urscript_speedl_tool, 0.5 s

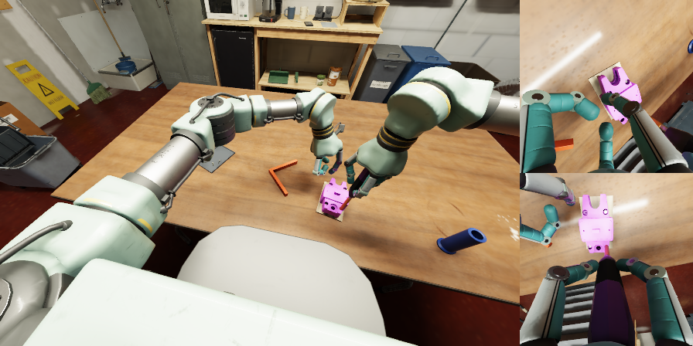R 263 382 266, 0 100 0, 55 0 -84, 30, tips 0 -21 147, 21 13 147, -20 11 146. L 246 466 388, 38 91 -20, 87 -42 -27, 9, tips 0 0 147, 16 -9 109, -16 -10 108. Base. Camera 557, 0 78 63, 100 0 0

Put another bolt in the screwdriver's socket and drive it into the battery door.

speedl(in_tool([0.000, 0.000, 0.000, 0.00, 0.00, 0.00]), a=5) # right
rq_move(202) # right
set_thumb([0.000, -0.003, 0.001]) # right
set_index([0.003, 0.003, 0.002]) # right
set_middle([-0.003, 0.000, 0.001]) # right
speedl(in_tool([0.000, 0.000, 0.000, 0.00, 0.00, 0.00]), a=5) # left
rq_move(239) # left
set_thumb([0.000, 0.000, 0.000]) # left
set_index([0.000, 0.000, 0.000]) # left
set_middle([0.000, 0.000, 0.000]) # left
set_base([0.000, 0.000, 0.000])
